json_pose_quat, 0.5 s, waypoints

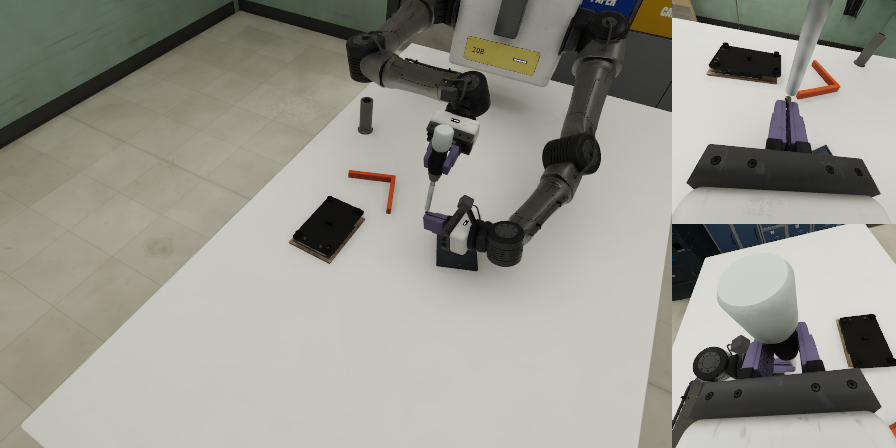R 684 29 261, 91 -1 -41, -1 -100 0, 31. L 689 42 94, -10 -97 -22, -99 10 0, 2. Base. Camera 1404 203 865, -58 -33 -74, -50 87 0
{"right": {"position": [0.684, 0.029, 0.261], "rotation": [0.005, 0.840, -0.004, 0.543], "gripper": 0.031}, "left": {"position": [0.689, 0.042, 0.094], "rotation": [0.464, 0.522, -0.579, 0.420], "gripper": 0.002}, "base": [0.000, 0.000, 0.000]}

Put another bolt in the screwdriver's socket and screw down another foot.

{"right": {"position": [0.684, 0.029, 0.253], "rotation": [0.002, 0.839, 0.002, 0.544], "gripper": 0.000}, "left": {"rotation": [0.463, 0.522, -0.580, 0.420], "gripper": 0.004}}
